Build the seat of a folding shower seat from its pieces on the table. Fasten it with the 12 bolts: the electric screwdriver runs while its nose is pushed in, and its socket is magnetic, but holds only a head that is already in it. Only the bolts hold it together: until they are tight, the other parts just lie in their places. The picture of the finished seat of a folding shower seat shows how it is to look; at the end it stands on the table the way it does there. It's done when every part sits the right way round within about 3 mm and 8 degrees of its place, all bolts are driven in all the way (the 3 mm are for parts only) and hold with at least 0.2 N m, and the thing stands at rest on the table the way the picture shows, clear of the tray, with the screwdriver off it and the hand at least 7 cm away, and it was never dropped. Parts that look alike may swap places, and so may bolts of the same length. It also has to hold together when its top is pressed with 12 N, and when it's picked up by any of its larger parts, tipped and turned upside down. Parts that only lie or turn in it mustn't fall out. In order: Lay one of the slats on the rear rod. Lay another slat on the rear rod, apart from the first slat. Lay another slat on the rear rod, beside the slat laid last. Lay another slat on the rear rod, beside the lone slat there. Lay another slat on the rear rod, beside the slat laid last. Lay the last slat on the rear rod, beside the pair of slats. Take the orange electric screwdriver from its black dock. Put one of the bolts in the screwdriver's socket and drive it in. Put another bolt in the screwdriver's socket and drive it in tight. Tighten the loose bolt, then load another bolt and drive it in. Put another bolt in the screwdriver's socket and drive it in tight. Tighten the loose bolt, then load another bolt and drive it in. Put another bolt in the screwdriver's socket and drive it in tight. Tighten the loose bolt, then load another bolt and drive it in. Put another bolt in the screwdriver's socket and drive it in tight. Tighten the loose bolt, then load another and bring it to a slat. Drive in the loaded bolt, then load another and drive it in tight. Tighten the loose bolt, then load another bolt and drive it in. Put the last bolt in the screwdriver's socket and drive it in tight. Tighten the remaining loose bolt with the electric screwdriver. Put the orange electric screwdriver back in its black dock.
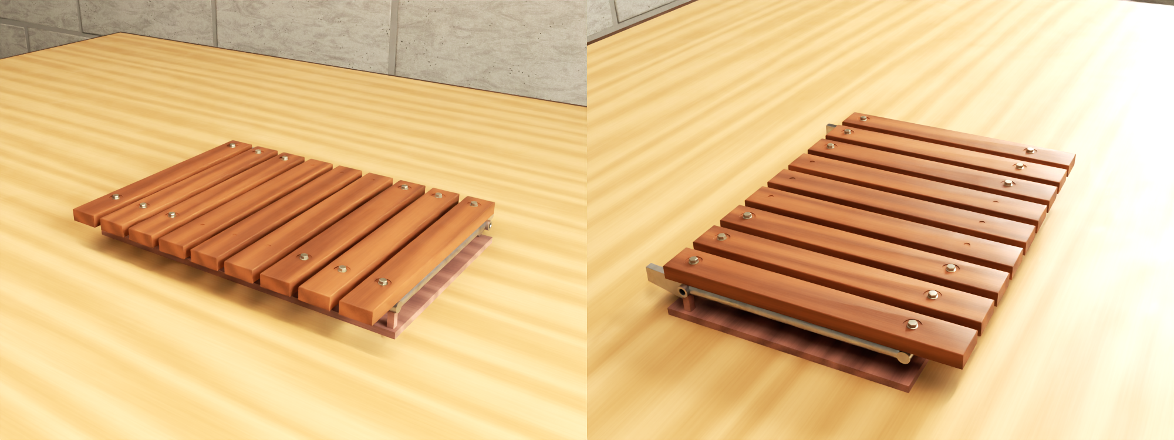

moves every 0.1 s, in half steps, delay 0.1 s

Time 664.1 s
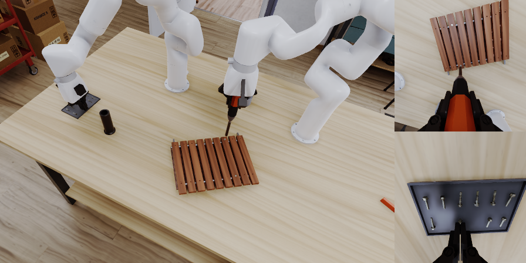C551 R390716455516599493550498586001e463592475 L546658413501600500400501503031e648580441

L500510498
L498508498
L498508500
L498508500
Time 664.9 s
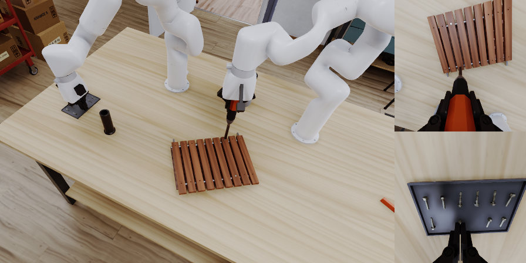C551 R390716455516599493550498586001e463592475 L546663413501600500400501503031e647580440

hold
hold
hold
hold
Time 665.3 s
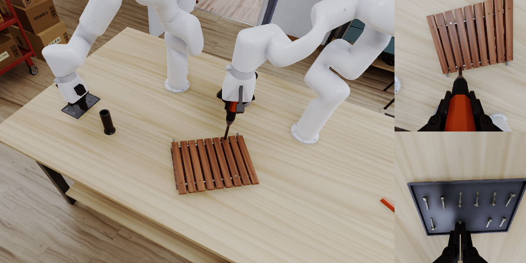C551 R390716455516599493550498586001e463592475 L546664413501600500400501503031e647580440

hold
hold
hold
L500504500
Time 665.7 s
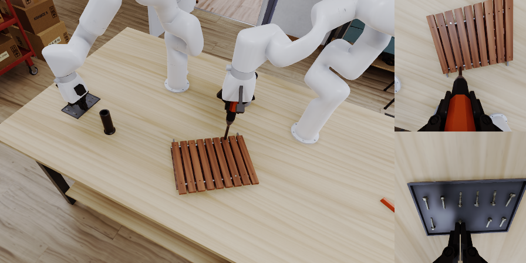C551 R390716455516599493550498586001e463592475 L546664413501600500400501503031e647580440

L500508500
L500510500
hold
L502510500
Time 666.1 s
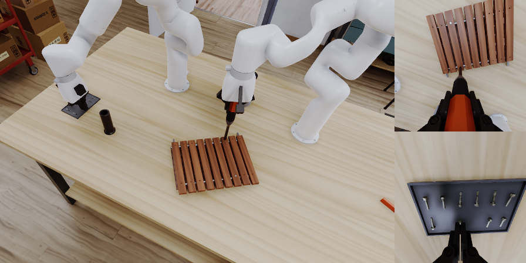C551 R390716455516599493550498586001e463592475 L546665413501600501400501503031e646580440

hold
L500508500
L500510500
hold
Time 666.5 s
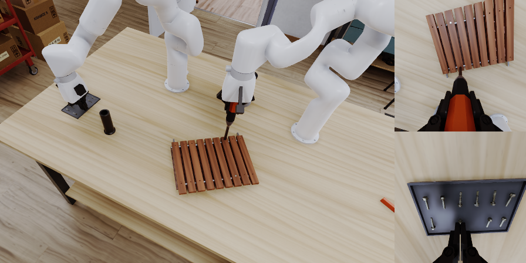C551 R390716455516599493550498586001e463592475 L546665413501600501400501503031e646580440

L502510500
hold
L502510500
hold
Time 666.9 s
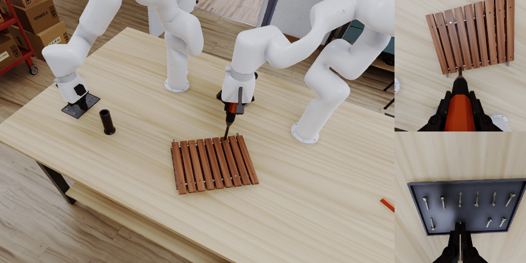C551 R390716455516599493550498586001e463592475 L546666413501600501400501503031e646580440

L500512500
hold
hold
L502510500
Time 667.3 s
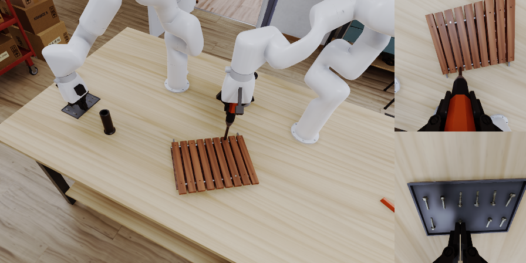C551 R390716455516599493550498586001e463592475 L546666413501600501400501503031e646580440

hold
L502512500
hold
hold
